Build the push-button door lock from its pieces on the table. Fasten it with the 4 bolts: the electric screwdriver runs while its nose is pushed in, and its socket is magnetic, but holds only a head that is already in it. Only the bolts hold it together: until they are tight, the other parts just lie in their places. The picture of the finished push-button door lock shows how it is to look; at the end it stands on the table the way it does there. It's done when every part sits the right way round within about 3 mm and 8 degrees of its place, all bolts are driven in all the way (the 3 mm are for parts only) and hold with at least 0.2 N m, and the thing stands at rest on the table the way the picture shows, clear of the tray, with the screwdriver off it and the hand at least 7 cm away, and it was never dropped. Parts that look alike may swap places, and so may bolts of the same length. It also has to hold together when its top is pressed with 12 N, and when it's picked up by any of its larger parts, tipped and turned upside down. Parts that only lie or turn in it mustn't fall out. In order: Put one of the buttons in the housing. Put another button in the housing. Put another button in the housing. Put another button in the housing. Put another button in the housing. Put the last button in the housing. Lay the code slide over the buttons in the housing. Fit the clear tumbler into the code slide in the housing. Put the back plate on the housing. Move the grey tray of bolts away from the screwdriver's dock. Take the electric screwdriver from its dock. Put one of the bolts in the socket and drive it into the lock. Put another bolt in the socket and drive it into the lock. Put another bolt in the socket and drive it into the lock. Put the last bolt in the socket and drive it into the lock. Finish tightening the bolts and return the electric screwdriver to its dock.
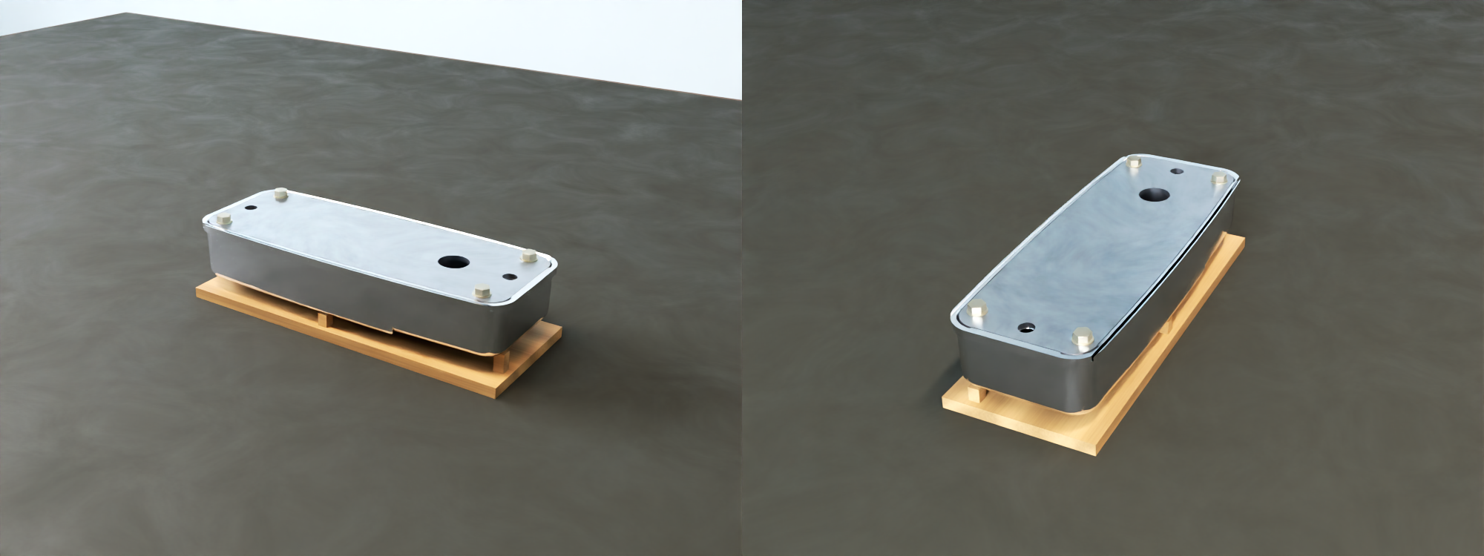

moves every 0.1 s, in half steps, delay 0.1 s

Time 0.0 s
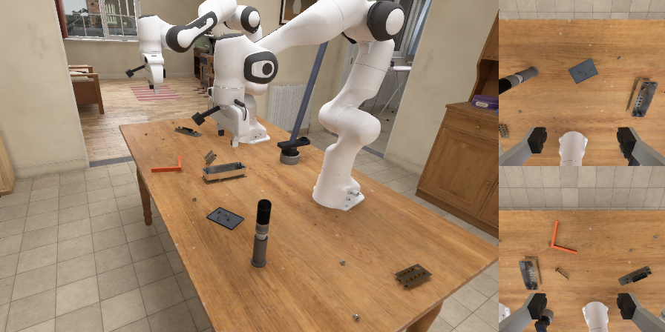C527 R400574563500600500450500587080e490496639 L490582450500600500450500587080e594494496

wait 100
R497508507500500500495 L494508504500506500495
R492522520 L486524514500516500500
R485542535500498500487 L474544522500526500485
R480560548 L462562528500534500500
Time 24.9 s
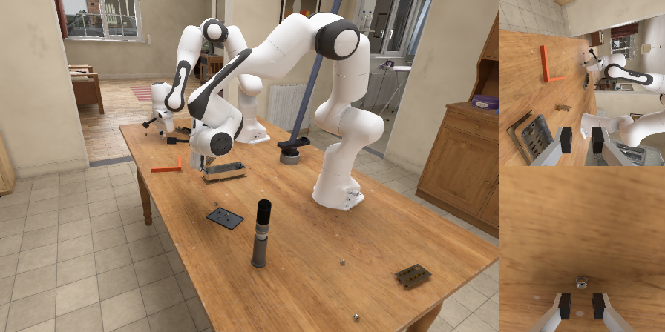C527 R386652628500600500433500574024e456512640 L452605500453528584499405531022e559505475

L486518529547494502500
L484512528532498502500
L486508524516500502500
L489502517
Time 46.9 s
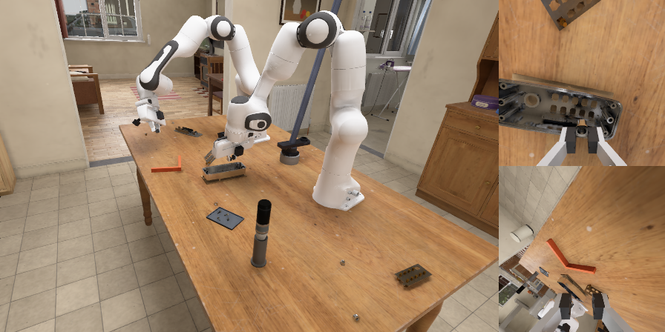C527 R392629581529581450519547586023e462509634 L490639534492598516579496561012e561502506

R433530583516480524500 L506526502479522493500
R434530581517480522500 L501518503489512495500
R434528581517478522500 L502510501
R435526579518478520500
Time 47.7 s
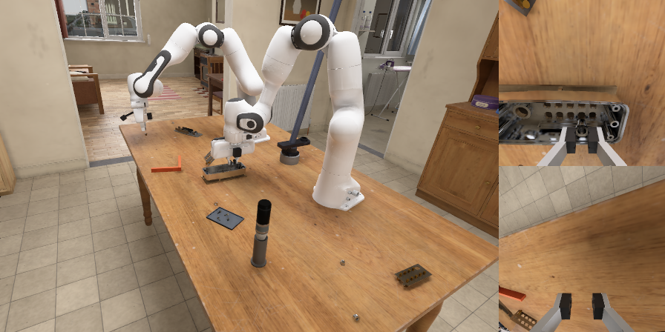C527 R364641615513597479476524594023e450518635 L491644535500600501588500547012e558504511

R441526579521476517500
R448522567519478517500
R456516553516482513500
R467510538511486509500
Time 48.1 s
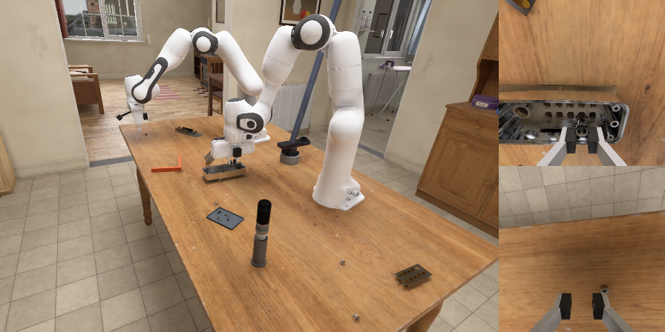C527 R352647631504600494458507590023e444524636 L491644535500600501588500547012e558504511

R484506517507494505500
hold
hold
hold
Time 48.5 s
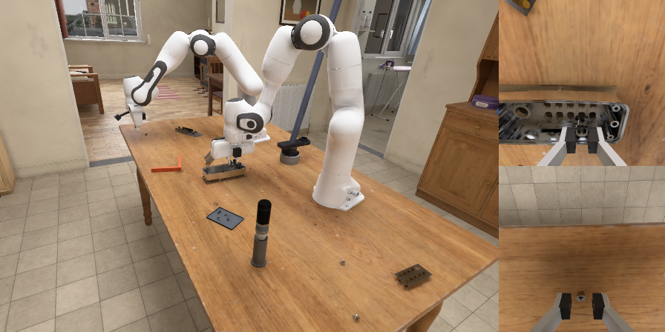C527 R348648636500600500452500588023e442527635 L491644535500600501588500547012e558504511

hold
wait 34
L500504500499502502500
L501518498497502501500
L501530498498502499500
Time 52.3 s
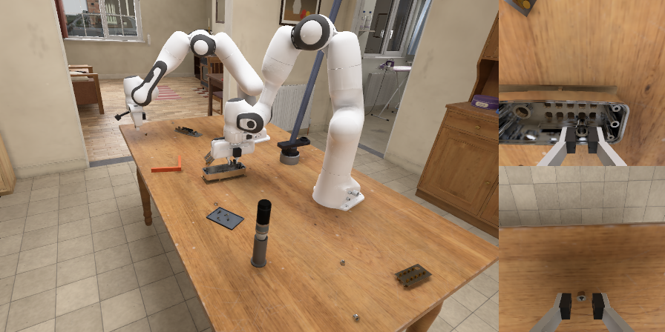C527 R348648636500600500452500588023e442526635 L491645535499600501588500547012e558504511

L503532499
L500526500500502500500
L500520500
L500514500
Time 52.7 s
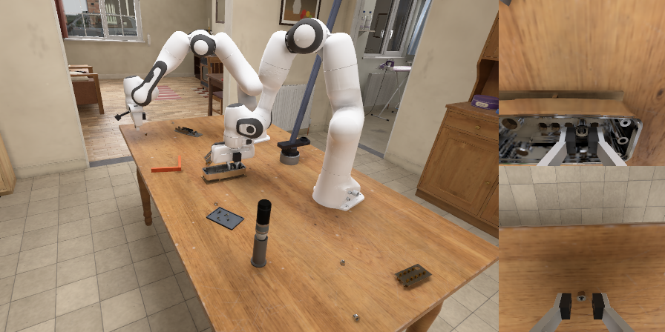C527 R348648636500600500452500588023e442526635 L491651535500600500589500546012e553508513

L499508502
L499506502
L499506502
L497504501499500502500
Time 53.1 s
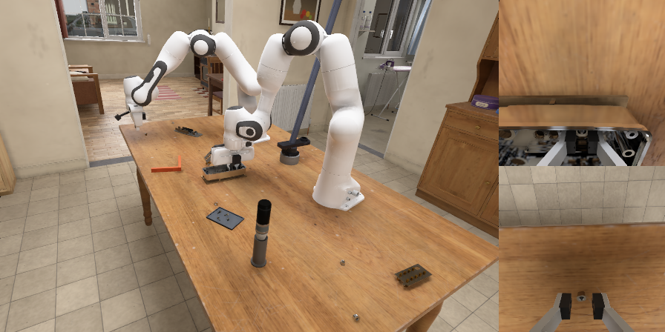C527 R348648636500600500452500588023e442526635 L491653535500600500589500546012e551509514

hold
L500500500
hold
hold
Le494500484
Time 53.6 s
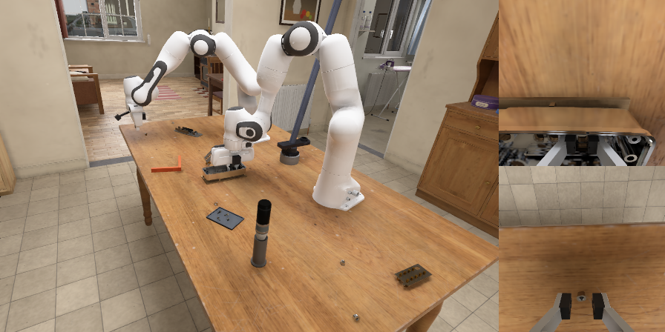C527 R348648636500600500452500588023e442526635 L491654535499600500589501546012e551510514

L500500500500500500514
L500500500500500500505
hold
hold
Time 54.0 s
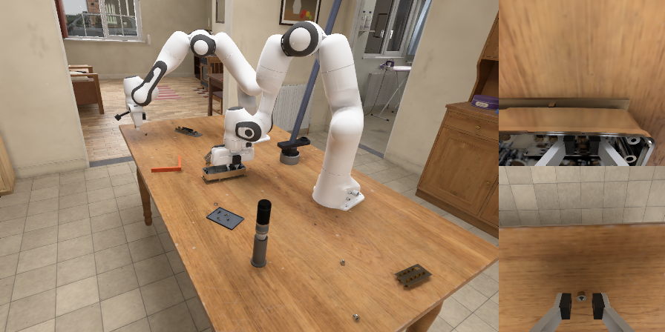C527 R348648636500600500452500588023e442526635 L491654535499600499589501545015e550510513

hold
hold
hold
hold
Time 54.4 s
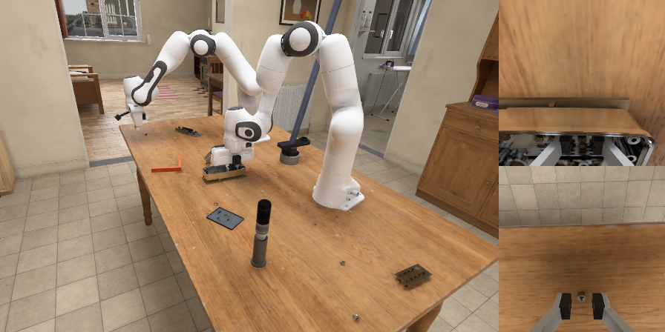C527 R348648636500600500452500588023e442526635 L491654535499600499589501546017e550510513

L500496500
L500486500
L500476500
L500470500
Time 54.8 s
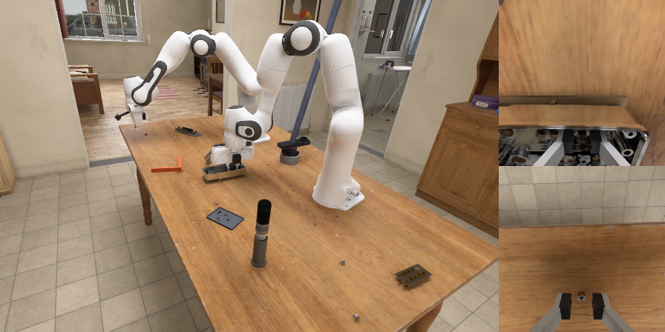C527 R348648636500600500452500588023e442526635 L491652535499600499589501546017e551509512

L500470500
L500474500
L500480500
hold
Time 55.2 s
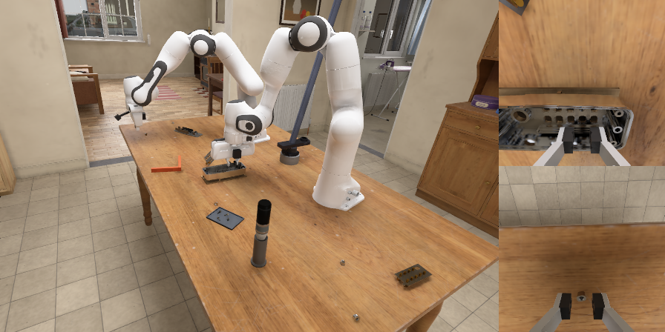C527 R348648636500600500452500588023e442526635 L491646535499600499589501546017e556505510

hold
hold
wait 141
R502500501500490500500 L506492492
R504500502501476498500 L516478478500498500500
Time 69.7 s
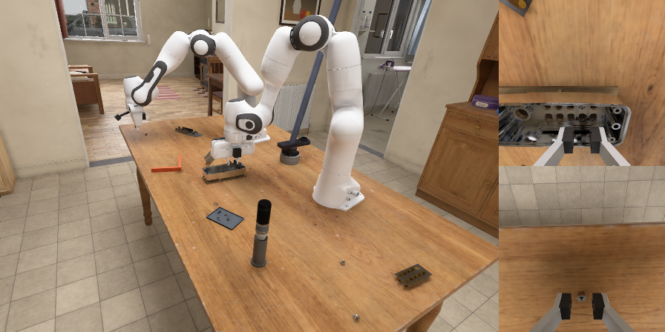C527 R348648636500600500452500588023e442526635 L491645535499600499589501546017e557505510

R507502505501460498500 L522460464500496500500
R510504506502446496500 L525446450501494498500
R515506506502436496500 L523434440501492498500
R516504504502432496500 L516428440500490500504
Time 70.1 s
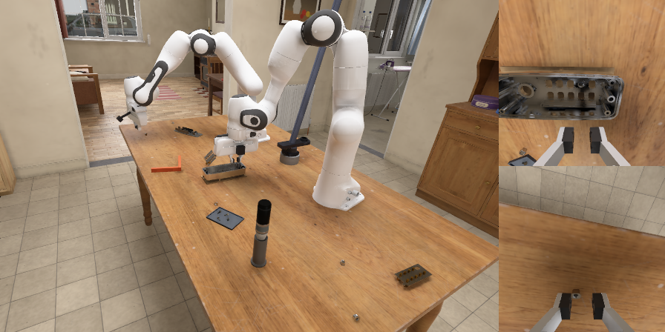C527 R349648637501600501430500571023e442526638 L495638528499600500588501548017e566500505

R515504506502430494500 L506422440500488500500
R513502505500428494500 L496420438499488497500
R513502505500428494500 L492418436499486497500
R515504506499430493503 L493418434499486497500
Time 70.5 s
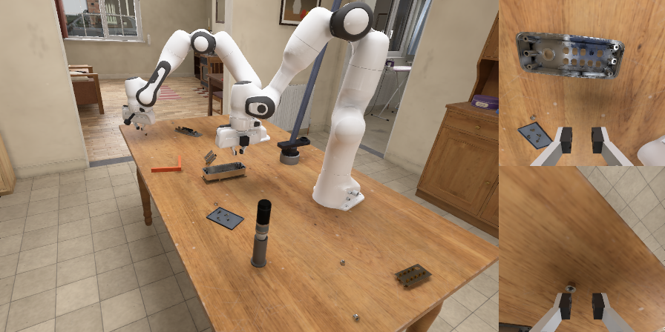C527 R352649638504600504403503525023e442525642 L497622515499600500584501554021e584494498

R514506502499430493500 L494418432500484500500
R515506506499430493500 L496422427500484500500
R514504504499432493496 L501428420499482497503
R513504505497436492500 L502434416499482497500
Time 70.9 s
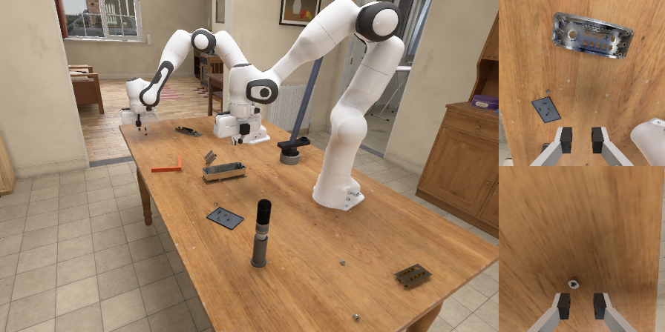C527 R355650639506600506404508472026e442524646 L496605501498600500577501563021e599494493

R512504503497446492500 L504438413498482499500
R509502504498458495500 L507442410498480499500
R506502502499474497500 L513448408498478499497
R503500503501490498500 L519454408500476500500
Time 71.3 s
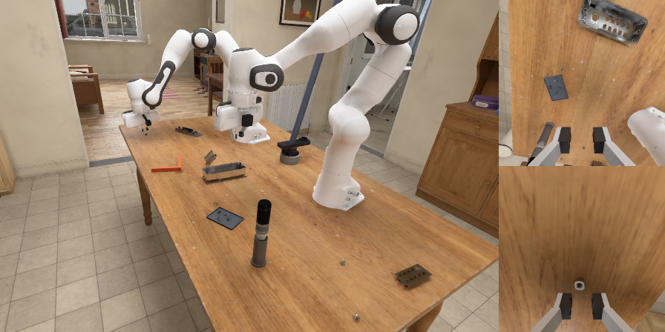C527 R358651640508599508425511435022e442524649 L497591483499600500568501573024e608495492

L525464409501476498500
L529474406499476497500
R500500500 L533486405498476499500
L537494407498474499500
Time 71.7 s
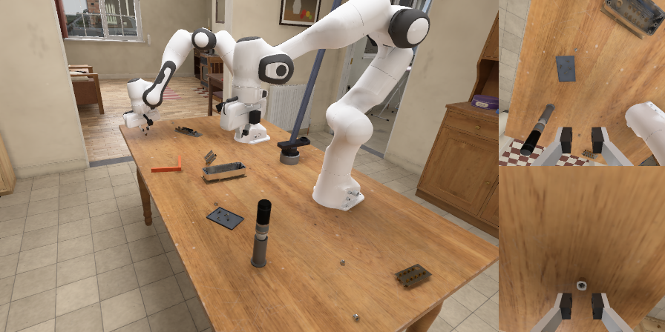C527 R358651640509599508428512432022e442524649 L502583463500600500555500584021e613496492

L540502408498472499500e508502497
L547510409500472500500
L552518411500472500505
L555522419498472499500
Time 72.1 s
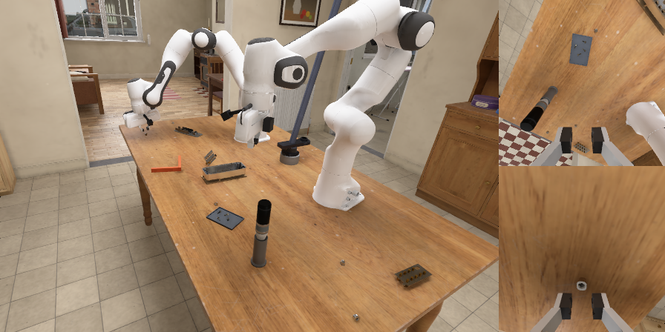C527 R358651640509599508428512432022e442524649 L511584444499600500537500593021e615496492

L559530427498472499500
L562538430498470499497
L564546434498470499500
L565548438498470499500
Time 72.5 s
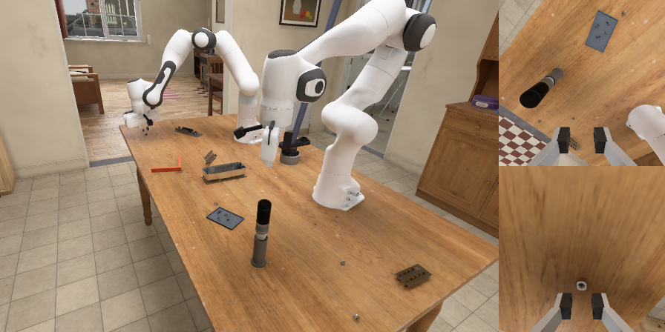C527 R358651640509599508428512432022e442524649 L523590427500600500516500599026e615496492

L564554444500468500500
L565560449500468500500
L566566452498468499500
L565568453498466499500
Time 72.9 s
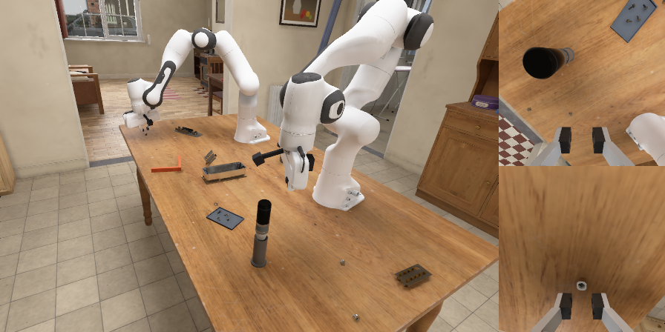C527 R358651640509599508428512432022e442524649 L537601415500600500493500600023e611495491

L564572460500464500500
L566576467500464500500
L564580470498464499500
L564580472498462499500
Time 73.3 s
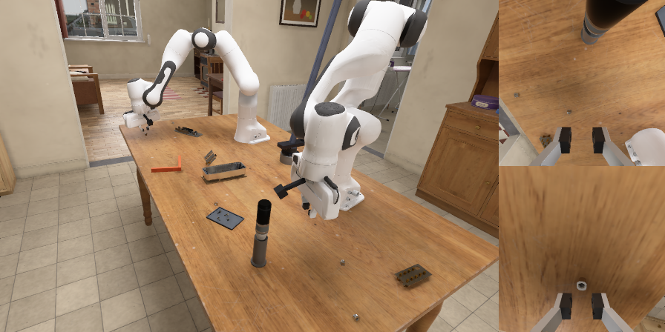C527 R358651640509599508428512432022e442524649 L551616406500600500468499595023e602495485

L561580473498458499500
L561580473498456499500
L559580477498454499500
L559576479499452497500
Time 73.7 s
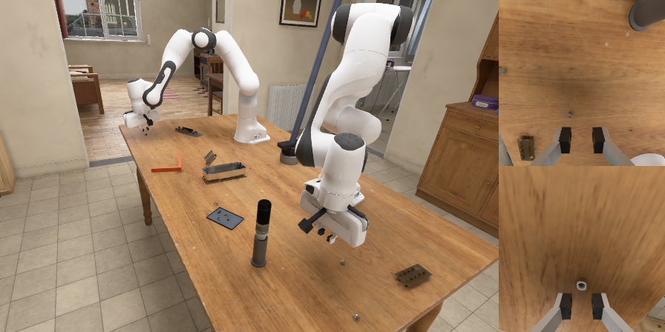C527 R358651640509599508428512432022e442524649 L564633400500600500441500581023e586497475

L552564485499458497500
L541550489498466499500
R500500500 L525532491498478499500
L512514498500490500500
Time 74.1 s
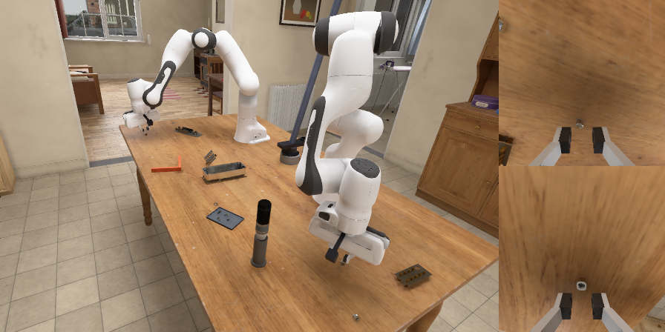C527 R358651640509599508428512432022e442524649 L576646397500600500419500559023e573504463

L503502499
hold
hold
hold
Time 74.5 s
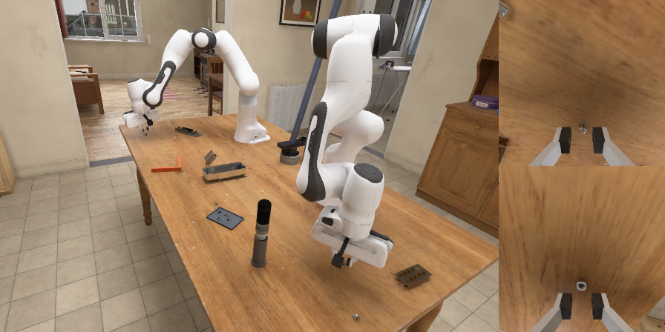C527 R358651640509599508428512432022e442524649 L577648396500600500416500555023e572505461

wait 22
R499512502
R501526503498502499500
R505532504
R503524503500502500500
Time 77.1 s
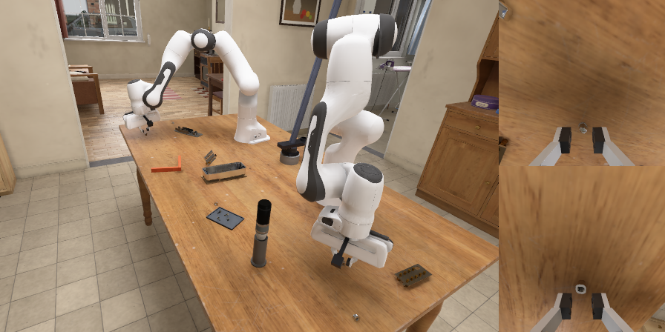C527 R358654640509599508427512432022e441525649 L577648396500600500416500555023e572505461

R500512500
hold
hold
R500500500
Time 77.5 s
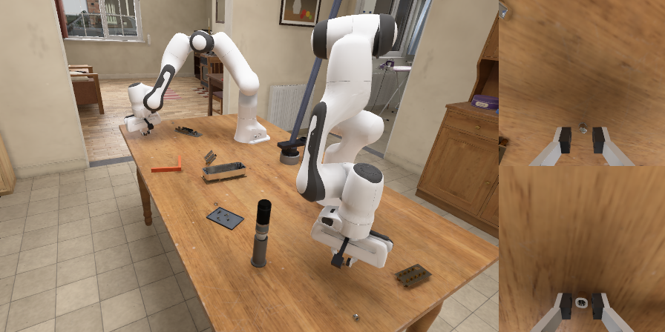C527 R359657641509599508427512433022e440527649 L577648396500600500416500555023e572505461

hold
R500500500500500500478
R500500500
hold
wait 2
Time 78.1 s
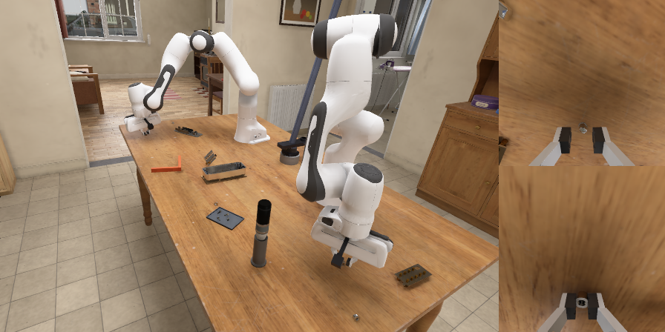C527 R359657641509599508427512433012e440527649 L577648396500600500416500555023e572505461

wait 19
R501494498
R504482495
R510468487500502500500
R523460475500504500500
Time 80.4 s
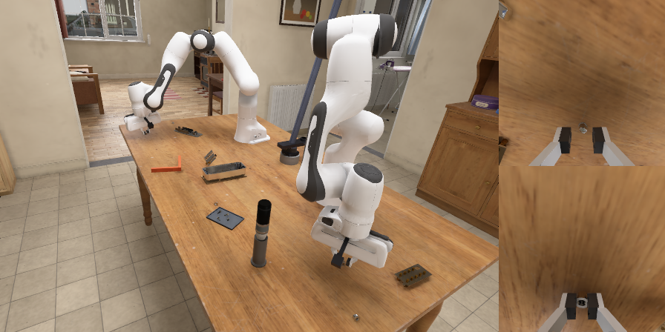C527 R359654640509599508427512433012e441526649 L577648396500600500416500555023e572505461

R540460462501504498500
R557464452501506498500
R571472445502506496500
R581478441501506498500
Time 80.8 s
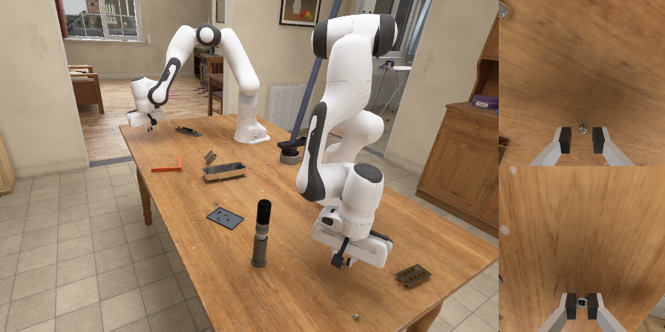C527 R369647631510599508424512436012e448518647 L577648396500600500416500555023e572505461

R586484439502504496500
R586484434501504498500
R585484436
R586484439501502498500
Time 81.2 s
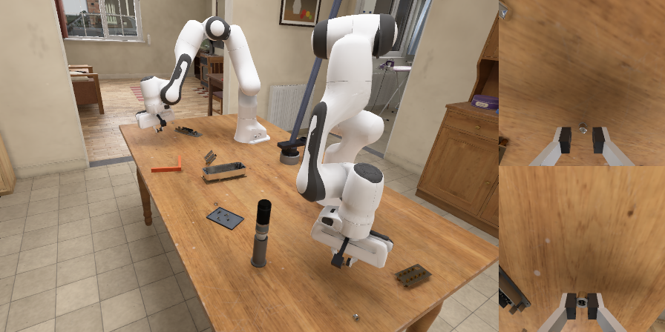C527 R387643618510599508422513439012e458510643 L577648396500600500416500555023e572505461

R586488439500502496500
R583490437500504496500
R583492437
R584490438501502498500
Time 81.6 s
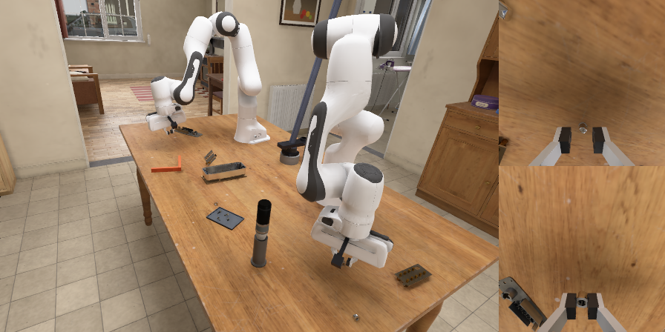C527 R405640605512599508420515441012e468504639 L577648396500600500416500555023e572505461

R585490436501502498500
R583492435501502498500
R582494434501502498500
R580496432501502498500
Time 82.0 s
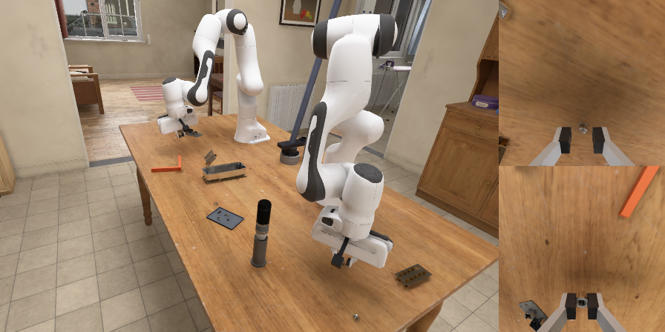C527 R423638591513599508419515443012e476501636 L577648396500600500416500555023e572505461

R581496430499502497500
R583496431499502497500
R582496433501504498500
R581496436
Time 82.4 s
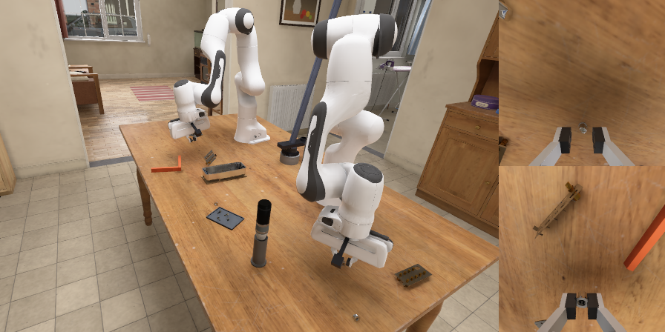C527 R441637577514599508418516445012e482499632 L577648396500600500416500555023e572505461

R582496439499502497500
R586496439499502497500
R588498439
R586500439500502500500
